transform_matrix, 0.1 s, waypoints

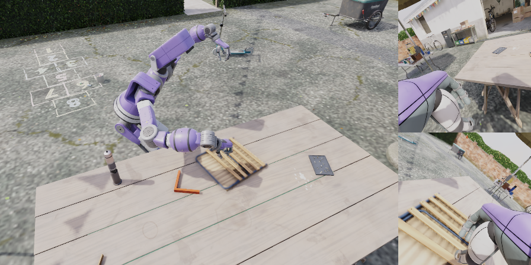R 588 -362 113, 9 6 -99, 60 80 10, 24, tips 15 27 124, 24 66 125, 7 67 125, -10 40 66. L 430 390 312, 7 -23 -97, -99 8 -9, 24, tips 15 -27 124, 24 -66 125, 7 -67 125, -10 -40 66. Base. Camera 715 -1304 1063, -20 74 -64, 97 26 -1
right matrix: -0.799 0.596 0.086 0.588 0.601 0.797 0.058 -0.362 -0.034 0.098 -0.995 0.113; gripper: 0.024; thumb: 0.015 0.027 0.124; index: 0.024 0.066 0.125; middle: 0.007 0.067 0.125; ring: -0.010 0.040 0.066
left matrix: -0.095 -0.993 0.072 0.430 -0.970 0.076 -0.232 0.390 0.225 -0.091 -0.970 0.312; gripper: 0.024; thumb: 0.015 -0.027 0.124; index: 0.024 -0.066 0.125; middle: 0.007 -0.067 0.125; ring: -0.010 -0.040 0.066
base: 0.000 0.000 0.000

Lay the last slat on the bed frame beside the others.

right matrix: -0.759 0.641 0.116 0.591 0.646 0.763 0.011 -0.392 -0.081 0.084 -0.993 0.151; gripper: 0.028; thumb: 0.015 0.025 0.124; index: 0.024 0.068 0.125; middle: 0.007 0.069 0.125
left matrix: -0.081 -0.994 0.074 0.430 -0.971 0.062 -0.230 0.390 0.224 -0.090 -0.970 0.312; ring: -0.010 -0.041 0.065
